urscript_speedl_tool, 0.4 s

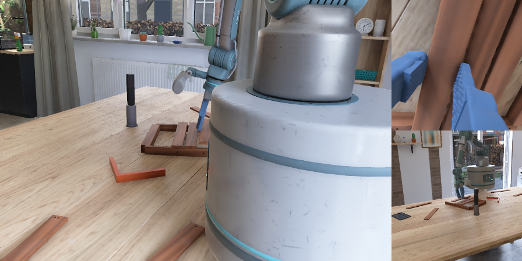R 31 346 1077, -24 97 2, -97 -24 5, 33. Base. Camera 405, 1 32 95, 100 -3 0

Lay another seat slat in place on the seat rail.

speedl(in_tool([0.003, 0.000, 0.010, 0.00, 0.01, -0.02]), a=5)
rq_move(255)
set_base([0.000, 0.000, 0.000])
